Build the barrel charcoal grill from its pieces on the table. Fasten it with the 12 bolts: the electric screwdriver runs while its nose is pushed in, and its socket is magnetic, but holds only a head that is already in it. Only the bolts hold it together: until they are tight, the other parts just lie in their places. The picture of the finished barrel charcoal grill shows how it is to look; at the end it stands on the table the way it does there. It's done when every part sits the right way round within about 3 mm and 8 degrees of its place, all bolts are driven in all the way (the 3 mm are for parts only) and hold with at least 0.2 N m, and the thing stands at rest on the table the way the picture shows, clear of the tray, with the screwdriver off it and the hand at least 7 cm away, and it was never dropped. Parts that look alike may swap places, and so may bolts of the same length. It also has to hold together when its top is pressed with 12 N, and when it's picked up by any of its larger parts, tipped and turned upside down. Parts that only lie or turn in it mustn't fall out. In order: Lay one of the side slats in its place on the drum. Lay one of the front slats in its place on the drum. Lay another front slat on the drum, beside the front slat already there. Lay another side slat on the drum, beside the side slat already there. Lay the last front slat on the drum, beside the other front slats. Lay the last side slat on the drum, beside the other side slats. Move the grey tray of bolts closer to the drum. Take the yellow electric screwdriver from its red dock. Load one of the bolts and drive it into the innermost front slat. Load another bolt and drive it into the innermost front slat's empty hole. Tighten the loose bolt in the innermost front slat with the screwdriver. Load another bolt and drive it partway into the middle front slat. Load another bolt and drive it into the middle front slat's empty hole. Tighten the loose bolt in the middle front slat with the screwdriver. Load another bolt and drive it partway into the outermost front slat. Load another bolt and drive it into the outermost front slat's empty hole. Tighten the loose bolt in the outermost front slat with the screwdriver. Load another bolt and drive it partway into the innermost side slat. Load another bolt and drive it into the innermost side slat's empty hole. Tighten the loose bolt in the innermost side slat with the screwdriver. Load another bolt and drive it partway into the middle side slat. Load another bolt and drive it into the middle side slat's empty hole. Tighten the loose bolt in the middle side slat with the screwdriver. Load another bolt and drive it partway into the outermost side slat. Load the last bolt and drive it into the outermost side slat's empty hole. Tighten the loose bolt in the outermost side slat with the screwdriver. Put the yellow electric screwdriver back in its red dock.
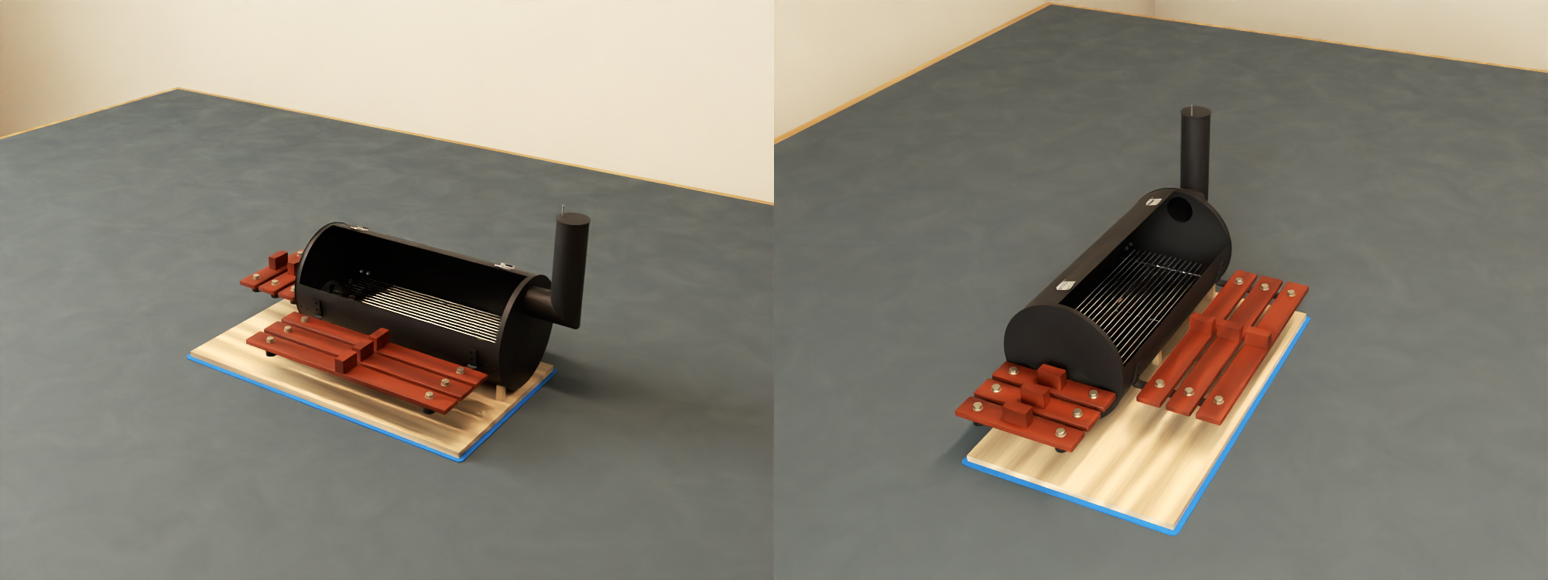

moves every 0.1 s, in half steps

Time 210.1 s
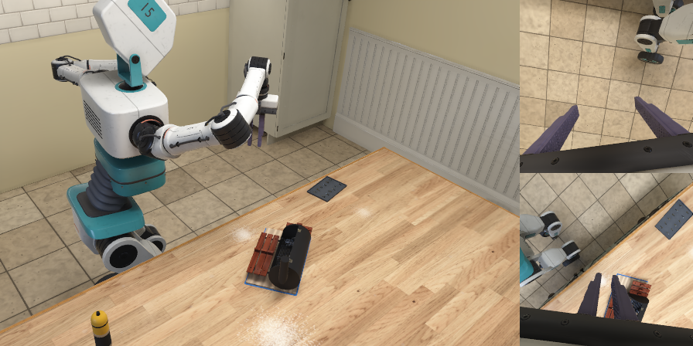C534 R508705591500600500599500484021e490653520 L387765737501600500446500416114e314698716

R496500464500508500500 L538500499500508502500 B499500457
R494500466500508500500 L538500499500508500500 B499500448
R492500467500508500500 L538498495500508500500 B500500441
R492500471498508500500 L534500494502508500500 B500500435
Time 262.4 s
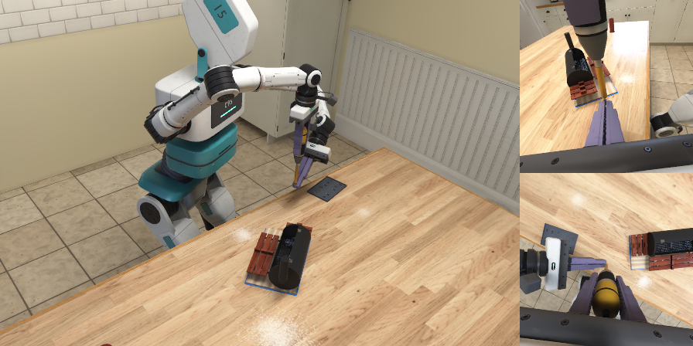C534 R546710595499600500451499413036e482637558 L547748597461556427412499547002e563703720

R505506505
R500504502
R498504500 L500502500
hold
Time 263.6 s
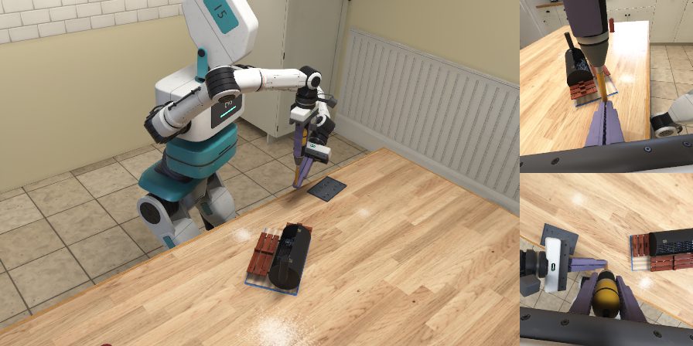C534 R546712596500600499451499413036e483638558 L547748597461556427412499547002e563703720

R500500502 L500498500
R500500500
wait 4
R498502498
R498502496 L500498500498500500500
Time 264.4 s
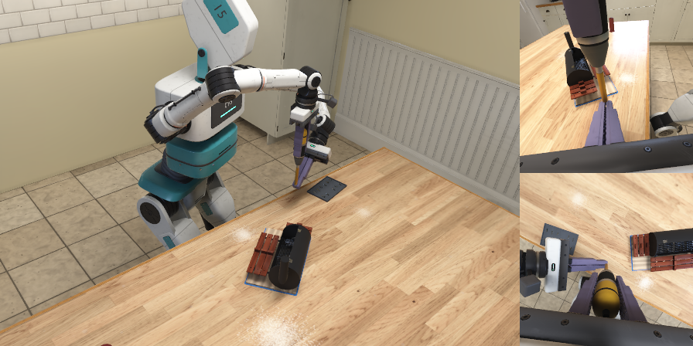C534 R546712596500600500451499413036e483638558 L547748597461557427412499547002e563703720

R497502494
R497502494 L500496500494500503500
L498498498483500508500
R500500500 L498496498473500513500
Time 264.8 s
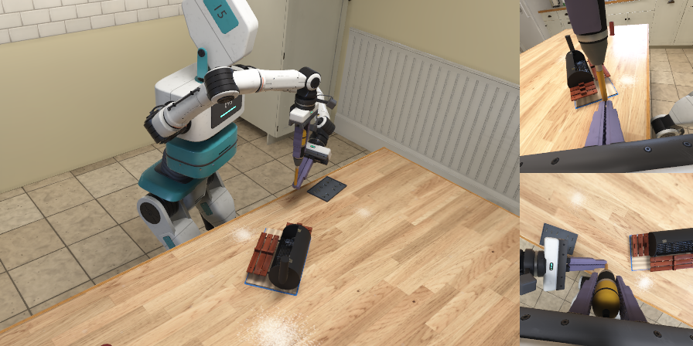C534 R546712595500600500451500413036e482638557 L547748597460554426412499547002e562706721

R502500504 L500496498470500516500
L500496496475500513500
L500496498487500508500
R500502500
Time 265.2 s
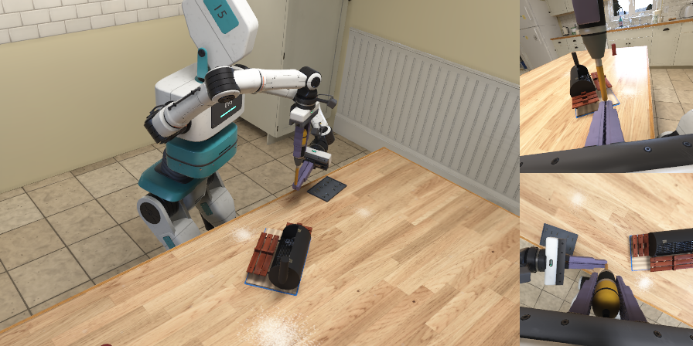C534 R546712596500600500451499413036e483638557 L547748596456535418412499547002e558715724

hold
hold
L498496500498500500509
hold
hold
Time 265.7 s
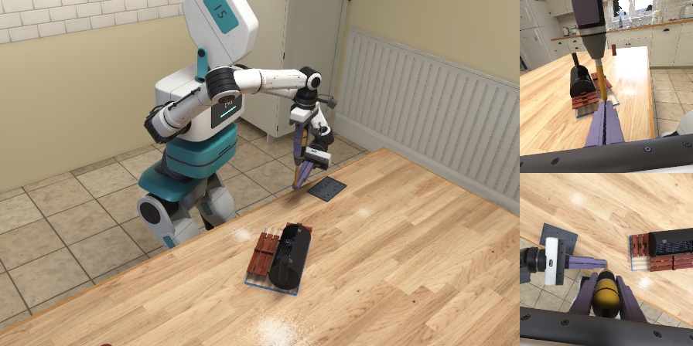C534 R546712596499600500451499413036e483638557 L547748596456535417412500547002e558715724

L500498500
L500498500498500500509
hold
hold
hold
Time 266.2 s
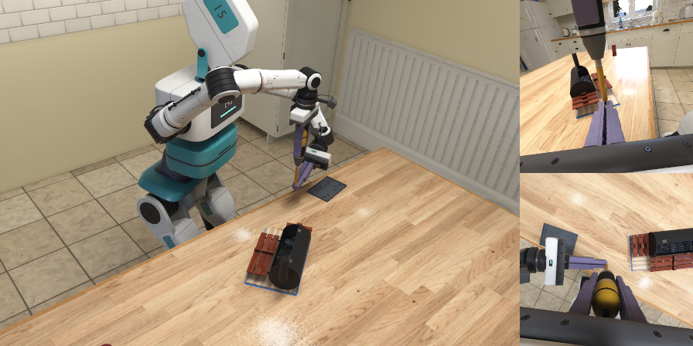C534 R546713596499600500451499413036e483638557 L547748596456535417412500547003e558715724

hold
hold
hold
hold
hold
hold
hold
R500502500
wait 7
R500500500 L498496498493500505500
L498496496481500510500
L496498497474500515500
